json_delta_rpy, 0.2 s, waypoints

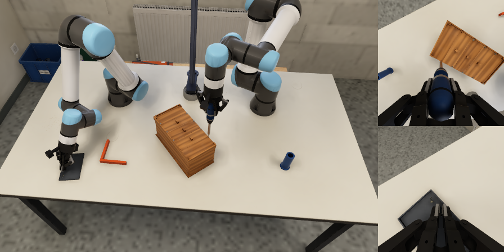R 564 -576 39, 43 -29 -85, -57 -82 -1, 6. L 417 107 341, 1 0 -100, -38 -93 0, 34. Camera 1195 72 1197, -62 -5 -78, -8 100 0

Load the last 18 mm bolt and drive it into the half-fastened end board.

{"right": {"position": {"x": 0.4, "y": 0.1, "z": -2.1}, "grip": 0.09}, "left": {"position": {"x": -1.0, "y": -0.1, "z": -2.0}, "grip": 0.28}}
